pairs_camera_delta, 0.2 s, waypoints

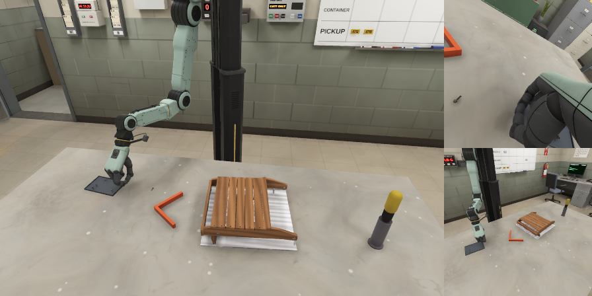R -419 153 1188, 12 84 53, -41 53 -74, 0, tips 23 47 128, 26 62 130, 8 53 78, -14 51 69. Base. Camera 768, -1 -85 -53

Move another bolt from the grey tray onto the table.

position x=+50 y=-6 z=+8 rotation rx=+2.4 ry=+28.2 rz=+19.7 thumb thumb_x=+0 thumb_y=+2 thumb_z=-1 index index_x=+0 index_y=-2 index_z=-1 middle middle_x=+0 middle_y=+0 middle_z=+0 ring ring_x=+0 ring_y=-1 ring_z=+1 | base forward=+0 left=+0 turn_left=+0.1
